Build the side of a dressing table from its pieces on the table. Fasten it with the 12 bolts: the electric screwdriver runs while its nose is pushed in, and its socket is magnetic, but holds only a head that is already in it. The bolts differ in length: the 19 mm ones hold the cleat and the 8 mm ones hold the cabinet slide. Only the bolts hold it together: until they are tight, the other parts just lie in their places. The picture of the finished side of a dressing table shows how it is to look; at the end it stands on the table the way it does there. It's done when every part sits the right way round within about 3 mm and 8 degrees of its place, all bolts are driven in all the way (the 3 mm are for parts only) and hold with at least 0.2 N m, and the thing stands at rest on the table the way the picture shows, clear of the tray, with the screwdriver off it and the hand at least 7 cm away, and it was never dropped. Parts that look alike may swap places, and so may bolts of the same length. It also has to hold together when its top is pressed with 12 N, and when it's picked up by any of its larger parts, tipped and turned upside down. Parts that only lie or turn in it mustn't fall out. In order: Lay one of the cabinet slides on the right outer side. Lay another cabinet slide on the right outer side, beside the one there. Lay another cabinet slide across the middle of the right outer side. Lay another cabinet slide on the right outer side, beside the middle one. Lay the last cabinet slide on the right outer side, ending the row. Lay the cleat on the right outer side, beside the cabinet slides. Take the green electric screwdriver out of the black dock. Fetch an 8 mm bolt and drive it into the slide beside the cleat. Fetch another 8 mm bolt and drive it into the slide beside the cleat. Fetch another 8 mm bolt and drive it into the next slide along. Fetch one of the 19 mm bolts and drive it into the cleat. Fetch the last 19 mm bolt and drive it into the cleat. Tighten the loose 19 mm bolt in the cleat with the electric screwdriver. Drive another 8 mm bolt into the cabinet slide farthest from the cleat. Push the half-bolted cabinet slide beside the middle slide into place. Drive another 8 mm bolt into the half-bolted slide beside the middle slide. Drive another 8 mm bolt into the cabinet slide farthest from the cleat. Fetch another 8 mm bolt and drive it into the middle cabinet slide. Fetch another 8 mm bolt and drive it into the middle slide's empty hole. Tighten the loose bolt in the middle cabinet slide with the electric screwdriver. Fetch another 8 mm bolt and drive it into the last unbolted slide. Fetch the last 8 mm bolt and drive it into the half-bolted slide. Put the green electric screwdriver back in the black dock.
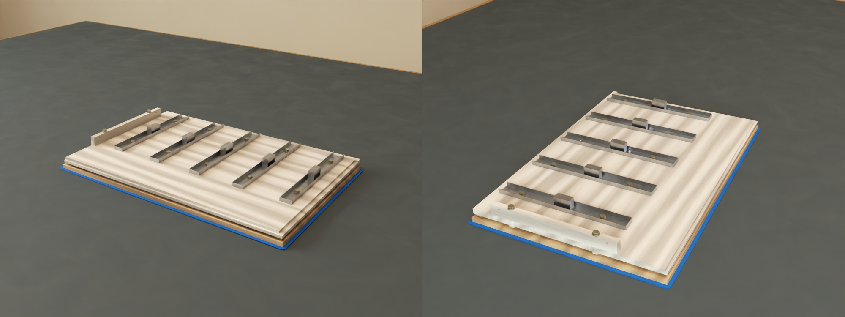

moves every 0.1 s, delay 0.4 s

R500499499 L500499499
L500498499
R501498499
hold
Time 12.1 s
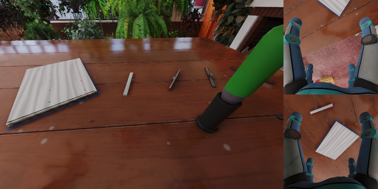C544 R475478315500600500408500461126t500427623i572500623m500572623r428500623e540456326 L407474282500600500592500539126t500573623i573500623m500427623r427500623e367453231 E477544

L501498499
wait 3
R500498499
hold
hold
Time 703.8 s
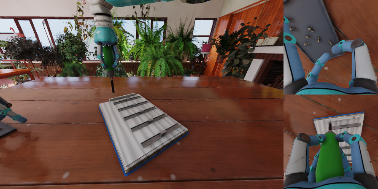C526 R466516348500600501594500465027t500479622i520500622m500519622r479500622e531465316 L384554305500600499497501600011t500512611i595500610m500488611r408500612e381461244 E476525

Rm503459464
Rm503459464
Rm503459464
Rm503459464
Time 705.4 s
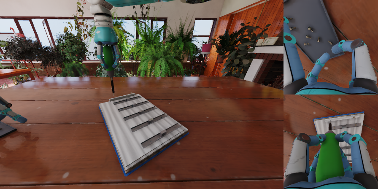C526 R466516348500600501594500465027t500479622i520500622m500519622r479500622e531465316 L384554305500600499497501600011t500512611i595500610m500488611r408500612e381461244 E476525

Rm503459464
Rm503459464
Rm503459464
Rm503459464
Rm503459464
Rm503459464
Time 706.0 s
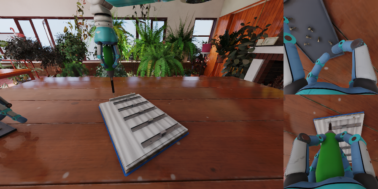C526 R466516348500600501594500465027t500479622i520500622m500519622r479500622e531465316 L384554305500600499497501600011t500512611i595500610m500488611r408500612e381461244 E476525

Rm503459464
Rm503459464
Rm503459464
Rm503459464
Rm503459464
Rm503459464
Rm503459464
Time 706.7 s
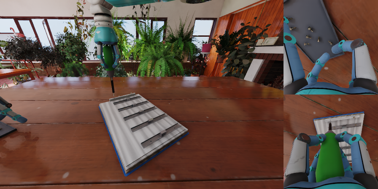C526 R466516348500600501594500465027t500479622i520500622m500519622r479500622e531465316 L384554305500600499497501600011t500512611i595500610m500488611r408500612e381461244 E476525

Rm503459464
Rm503459464
Rm503459464
Rm503459464
Rm503459464
Rm503459464 L500499499
R500499501m503459464 L499503499
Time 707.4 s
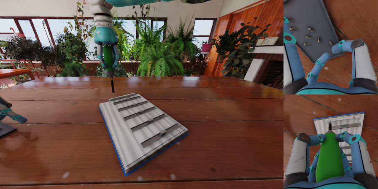C526 R466516348500600501594500465027t500479622i520500622m500519622r479500622e531465316 L384554305500600499497501600011t500512611i595500610m500488611r408500612e381461244 E476525

R498502503m503459464 L498509499501500501500
R498504502m503459464 L499511499
R500503500m503459464 L499510499
R501501500m503459464 L499508499
Rm503459464 L500507499
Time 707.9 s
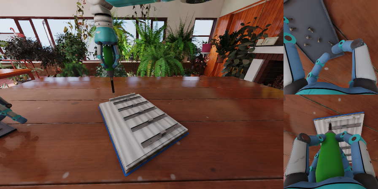C526 R465516348500600501594500465027t500479622i520500622m500519622r479500622e531465316 L383555305500600499497501600011t500512611i595500610m500488611r408500612e381462244 E476525

Rm503459464 L500504499
Rm503459464
Rm503459464
Rm503459464
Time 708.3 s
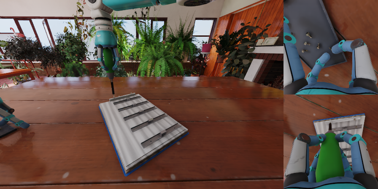C526 R465519349500600501594500465027t500479622i520500622m500519622r479500622e529467316 L383560305500600500497500600011t500512611i595500610m500488611r408500612e381465245 E476525

Rm503459464
Rm503459464
Rm503459464
Rm503459464
Rm503459464
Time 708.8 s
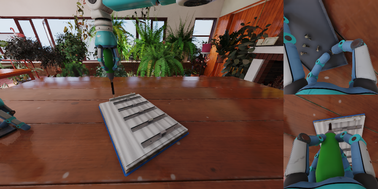C526 R465519349500600501594500465027t500479622i520500622m500519622r479500622e529467316 L383561305500600500497500600010t500512611i595500610m500488611r408500612e382466245 E476525

Rm503459464
Rm503459464
R501499499m503459464
R501501499m503459464
R501501499m503459464
Rm503459464
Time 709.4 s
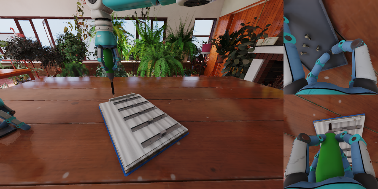C526 R465519349500600501594500465027t500479622i520500622m500519622r479500622e529467316 L383561305500600500497500600010t500512611i595500610m500488611r408500612e382466245 E476525

Rm503459464
Rm503459464
Rm503459464
Rm503459464
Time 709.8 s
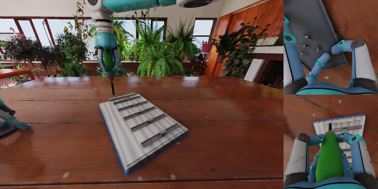C526 R465520349500600501594500465027t500479622i520500622m500519622r479500622e530467316 L383561305500600500497500600010t500512611i595500610m500488611r408500612e382466245 E476525

Rm503459464
Rm503459464
Ri460499467m503459464
Ri460499467m503459464r538499470
Ri460499467m503459464r538499470
Ri460499467m503459464r538499470
Ri460499467m503459464r538499470
Ri460499467m503459464r538499470
Ri460499467m503459464r538499470
Ri460499467m503459464r538499470
Ri460499467m503459464r538499470
Ri460499467m503459464r538499470
Ri460499467m503459464r538499470
Ri460499467m503459464r538499470
R500498499i460499467m503459464r538499470
R500500499i460499467m503459464r538499470
R501501499i460499467m503459464r538499470
R501501499i460499467m503459464r538499470
R501501499i460499467m503459464r538499470
R500500499i460499467m503459464r538499470
R500499499i460499467m503459464r538499470
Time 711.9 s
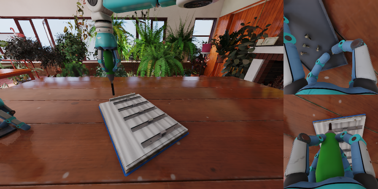C526 R465520349500600501594500465027t500479622i520500622m500519622r479500622e529467316 L383561305500600500497500600010t500512611i595500610m500488611r408500612e382466245 E476525

Ri460499467m503459464r538499470
Ri460499467m503459464r538499470
Ri460499467m503459464r538499470
Ri460499467m503459464r538499470
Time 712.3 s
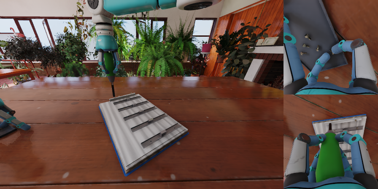C526 R465522349500600501594500465027t500479622i520500622m500519622r479500622e530468316 L383561305500600500497500600010t500512611i595500610m500488611r408500612e382466245 E476525

Ri460499467m503459464r538499470
Ri460499467m503459464r538499470
Ri460499467m503459464r538499470
Ri460499467m503459464r538499470
R501498499i460499467m503459464r538499470
R501500499i460499467m503459464r538499470
R500502499i460499467m503459464r538499470
R500503499i460499467m503459464r538499470
R501503499i460499467m503459464r538499470
Ri460499467m503459464r538499470 L500499500
Ri460499467m503459464r538499470
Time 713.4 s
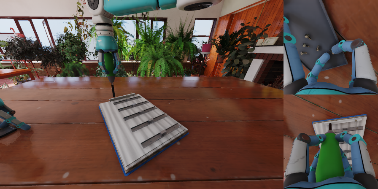C526 R465522349500600501594500465027t500479622i520500622m500519622r479500622e530468316 L383561305500600500497500600010t500512611i595500610m500488611r408500612e382466245 E476525

Rm503459464r538499470
Rm503459464r538499470
Rm503459464r538499470
R500503499m503459464r538499470
Rm503459464r538499470 L501500500
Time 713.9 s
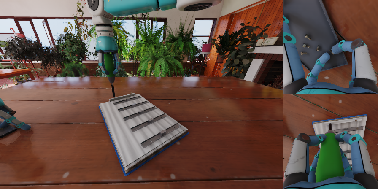C526 R465523349500600501594500465027t500479622i520500622m500519622r479500622e530469316 L383561305500600500497500600010t500512611i595500610m500488611r408500612e382466245 E476525

Rm503459464r538499470 L501501500
Ri460499466m503459464r538499470 L501502499
R501503499i460499466m503459464r538499470 Lt500501501
Ri460499467m503459464r538499470 L500501497
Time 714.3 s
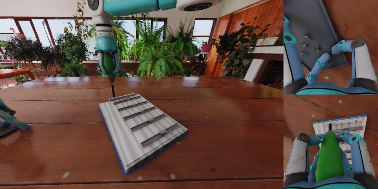C526 R465523349500600501594500465027t500479622i520500622m500519622r479500622e530469316 L383561305500600500497500600010t500512611i595500610m500488611r408500612e382466245 E476525

Ri460499467m503459464r538499470 L500501495
Ri460499467m503459464r538499470 L500501495t500502502
R500503499i460499466m503459464r538499470 L500501495
Ri460499466m503459464r538499470
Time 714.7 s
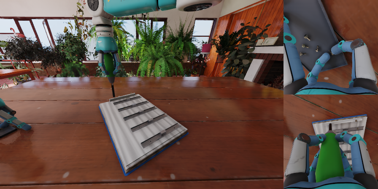C526 R465523349500600501594500465027t500479622i520500622m500519622r479500622e530469316 L383562305499600501497499600010t500511610i595500610m500488611r408500612e382467245 E476525

Ri460499467m503459464r538499470 L500501498t500501502m500499500
Ri460499467m503459464r538499470
R501503499i460499466m503459464r538499470
Ri460499466m503459464r538499470
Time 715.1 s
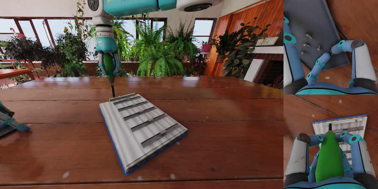C526 R465523349500600501594501465027t500479622i520500622m500519622r479500622e530469316 L383562304500600500497500600010t500512611i595500610m500489611r408500612e381466244 E476525

Ri460499467m503459464r538499470
R500503500i460499467m503459464r538499470 Le493511494
Ri460499466m503459464r538499470 Lt500496501m500504500
R500503499i460499466m503459464r538499470 Lt500495500m500505500
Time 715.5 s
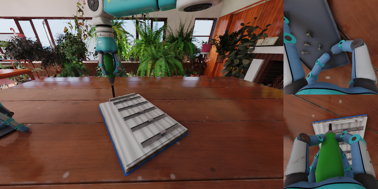C526 R465523349500600501594500465027t500479622i520500622m500519622r479500622e530469316 L383562303500600501497499600011t500512611i595500610m500488611r408500612e381466244 E476525

Ri460499466m503459464r538499470 L500498499t500495500
Ri460499467m503459465r538499470 L500499498t500495500m500505500
R501502499i460499467m503459465r538499470 L500501499t500499498i501500499m500502498
Ri460499466m503459464r538499470 L500504500t500496497i499500501m500506496r498500498
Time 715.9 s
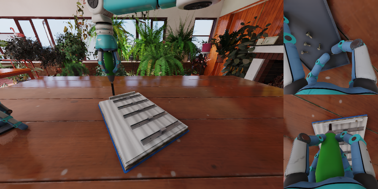C525 R466517353500600501593500464026t500479622i520500622m500519622r479500622e531464320 L384555307500600501497499600009t500510611i595500610m500489611r408500612e380462246 E476525

R501503500i460499466m503459464r538499470 Li497500503r501500500
R500504500t501531478i460499466m503459464r538499470 Li496500503r502500501
Rt501531478i460499466m503459464r538499470 Li494500504m500506497r503500502
Ri460499467m503459465r538499470 Li495500504r503500503e497506498
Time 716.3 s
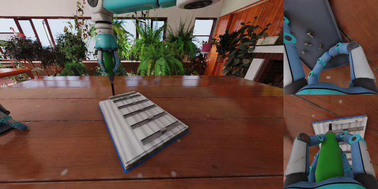C525 R467517353500600501593500464027t500479622i520500622m500519622r479500622e531464320 L384555307500600500497500600000t500505611i595500610m500493611r408500612e380461246 E476525

Ri460499467m503459465r538499470 L500501499t500496498i495500504m500507496r504500503
Ri460499467m503459465r538499470 L500499499t500495497i495500504m500509495
Ri460499467m503459465r538499470 L500495499m500509494
Ri460499466m503459464r538499470 L502489499t500494495i495500504m500510492
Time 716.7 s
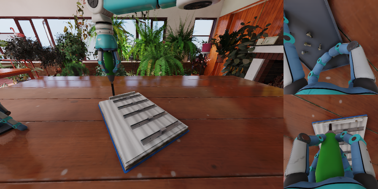C525 R467517353500600501593501464026t500479622i520500622m500519622r479500622e531464320 L384556307500600500497500600000t500505610i593500612m500493610r410500614e380462247 E476525

Ri460499467m503459465r538499470 L504484500i495500504m500510492r503500502
R501503499i460499467m503459465r538499470 L506484500i495500503r503500502
Ri460499467m503459465r538499470 L505486500i497500502
Ri460499467m503459465r538499470 L503491499r502500501
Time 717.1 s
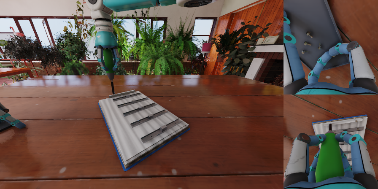C525 R463517351500600501594500466027t500479622i520500622m500519622r479500622e529465319 L382555304500600500496500600000t500505611i590500613m500494611r412500615e378462242 E476525

Ri460499467m503459465r538499470 Li497500502
R501503499i460499467m503459465r538499470 Li497500501r502500501
R501504499i460499467m503459465r538499470 Li498500501r503500501
Ri460499466m503459464r538499470 Li499500501r503500502
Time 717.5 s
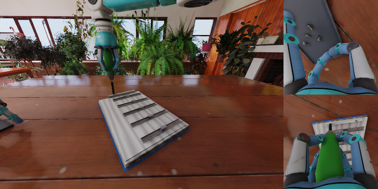C525 R463517351500600501594500466027t500479622i520500622m500519622r479500622e529465319 L384549304499600500496500600000t500505611i584500618m500494611r416500618e378458241 E476525

Ri460499466m503459464r538499470 L500499500i497500502r503500502
Ri460499467m503459465r538499470 Li498500501r503500502
Ri460499467m503459465r538499470 Li501500499r501500500
Ri460499467m503459465r538499470 Li501500499r499500499
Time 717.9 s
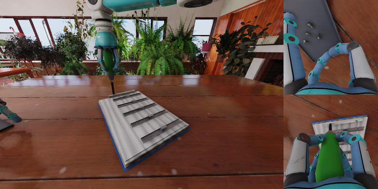C525 R463517351500600501594500466026t500479622i520500622m500519622r479500622e529465319 L384548304500600500496500600000t500505611i582500619m500494611r418500619e378458241 E476525

Ri460499466m503459464r538499470 Li499500500r500500499
R500504499i460499466m503459464r538499470 Lr502500501
Ri460499467m503459465r538499470 Li497500501r503500501
Ri460499467m503459465r538499470 Li497500502r503500501
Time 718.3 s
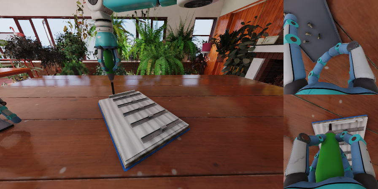C525 R463517351500600501594500466026t500479622i520500622m500519622r479500622e529465319 L384548304500600500496500600000t500505611i580500620m500494611r421500621e378458241 E476525

R501503499i460499467m503459465r538499470 Li496500502
Ri460499467m503459465r538499470 Li497500501
Ri460499466m503459464r538499470 Li499500500
Ri460499466m503459464r538499470
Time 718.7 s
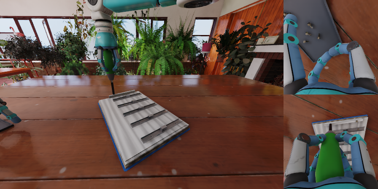C525 R463518351500600501594500466026t500479622i520500622m500519622r479500622e529465319 L384548304500600500496500600000t500505611i579500620m500494611r423500621e378458241 E476525

R501504499i460499467m503459465r538499470
Ri460499467m503459465r538499470
Ri460499467m503459465r538499470
Ri460499466m503459464r538499470 Li499500500
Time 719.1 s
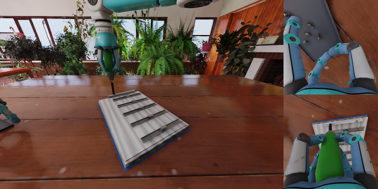C525 R463518351500600501594500466026t500479622i520500622m500519622r479500622e529465319 L384548304500600500496500600000t500505611i575500622m500494611r425500622e378458241 E476525

Ri460499467m503459465r538499470
Ri460499467m503459465r538499470
Ri460499467m503459465r538499470
Ri460499467m503459465r538499470
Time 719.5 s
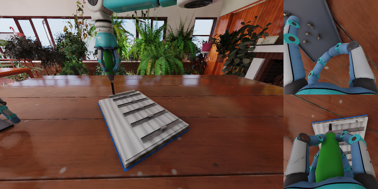C525 R463518351500600501594500466026t500479622i520500622m500519622r479500622e529465320 L384548304500600500496500600000t500505611i576500622m500494611r425500622e378458241 E476525

Ri460499467m503459465r538499470
Ri460499467m503459465r538499470
Ri460499467m503459465r538499470
Ri460499466m503459464r538499470
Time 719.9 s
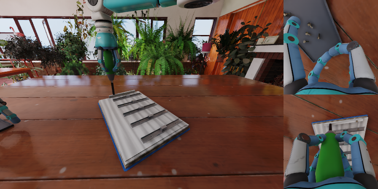C525 R463518351500600501594500466026t500479622i520500622m500519622r479500622e529465320 L384548304500600500496500600000t500505611i575500622m500494611r425500622e378458241 E476525

Rt501531479i460499467m503459465r538499470
Rt501531479i460499467m503459465r538499470
Rt501531479i460499467m503459465r538499470
R500504499i460499467m503459465r538499470
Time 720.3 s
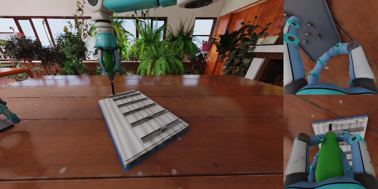C525 R463518351500600501594500466027t500479622i520500622m500519622r479500622e529465320 L384548304500600500496500600000t500505611i575500622m500494611r425500622e378458241 E476525

Ri460499467m503459465r538499470
Ri460499467m503459465r538499470
R501503499i460499467m503459465r538499470
Ri460499467m503459465r538499470
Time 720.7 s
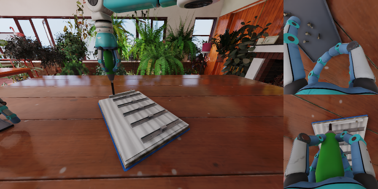C525 R463518351500600501594501466027t500479622i520500622m500519622r479500622e529465320 L384548304500600500496500600000t500505611i575500622m500494611r425500622e378458241 E476525

Ri460499467m503459465r538499470
Ri460499467m503459465r538499470
Ri460499467m503459465r538499470
Ri460499467m503459465r538499470
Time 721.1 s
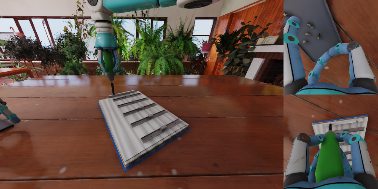C525 R463518351500600501594500466027t500479622i520500622m500519622r479500622e529465319 L384548304500600500496500600000t500505611i575500622m500494611r425500622e378458241 E476525

Rt501531478i460499466m503459465r538499470
Rt501531478i460499466m503459465r538499470
Ri460499467m503459465r538499470
Rt501531479i460499467m503459465r538499470
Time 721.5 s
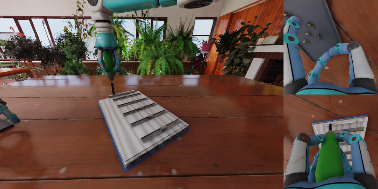C525 R463518351500600501594500466027t500479622i520500622m500519622r479500622e529465320 L384548304500600500496500600000t500505611i575500622m500494611r425500622e378458241 E476525

Rt501531479i460499467m503459465r538499470
Ri460499467m503460465r538499470
Rt501531478i460499466m503460465r538499470
Rt501531478i460499466m503460465r538499470
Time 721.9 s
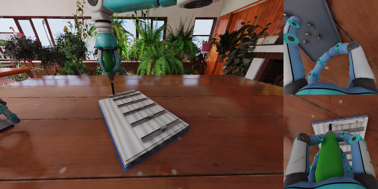C525 R463518351500600501594500466027t500479622i520500622m500519622r479500622e529465320 L384548304500600500496500600000t500505611i575500622m500494611r425500622e378458241 E476525

R501500499i460499466m503460465r538498470
R500496499t501531479i460499467m503460465r538498470
R500493499t501531479i460499467m503460465r538498470
R500490499t501531478i460499466m503460465r538498470
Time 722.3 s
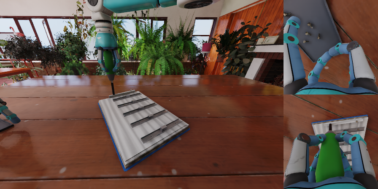C525 R463518351500600501594501466027t500479622i520500622m500519622r479500622e529465320 L384548304500600500496500600000t500505611i575500622m500494611r425500622e378458241 E476525

R501481499t501531478i460499466m503460465r538498470
R503475500t501531478i460499466m503460465r538498470
R511481504t501531478i460499466m503460465r538498470
R521490509t501531478i460499466m503460465r538498470
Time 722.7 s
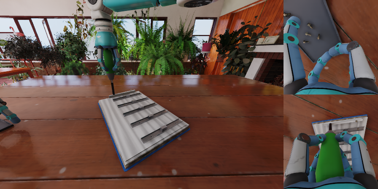C525 R463517351500600501594500466027t500479622i520500622m500519622r479500622e529465319 L384548304500600500496500600000t500505611i575500622m500494611r425500622e378458241 E476525

R526495513t501531478i460499466m503460465r538498470
R527497514t501531478i460499466m503460465r538498470
R526499513t501531478i460499466m503460465r538498470
R525499512t501531478i460499466m503460465r538498470
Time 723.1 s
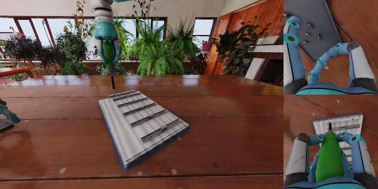C525 R465510352500600501594500466027t500479622i520500622m500519622r479500622e530461320 L384548304500600500496500600000t500505611i575500622m500494611r425500622e378458241 E476525

R520499510t501531478i460499466m503460465r538498470 Lm500511492
R515498507t501531478i460499466m503460465r538498470
R508498503t501531478i460498466m503460465r538498470
Rt501531478i460498466m503460465r538498470
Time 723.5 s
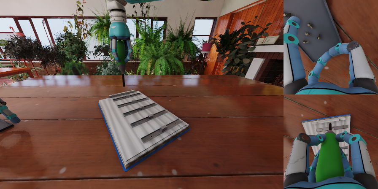C525 R477509358500600501594500466027t500479622i520500622m500519622r479500622e540461323 L384548304500600500496500600000t500505611i575500622m500494611r425500622e378458241 E476525

Rt501531478i460498466m503460465r538498470
Rt501531478i460498466m503460465r538498470
R501497499t501531478i460498466m503460465r538498470
Rt501531478i460498466m503460465r538498470
